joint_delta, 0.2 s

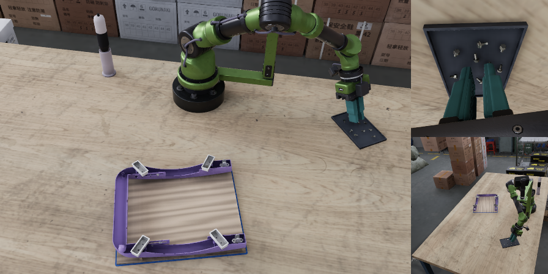R joints -54 51 53 103 -100 65 87, 44 496 31, 31 30 -90, -70 71 0, 14. Camera 1114 230 961, -69 -13 -71, -18 98 0

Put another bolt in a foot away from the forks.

R493502494499494504509500
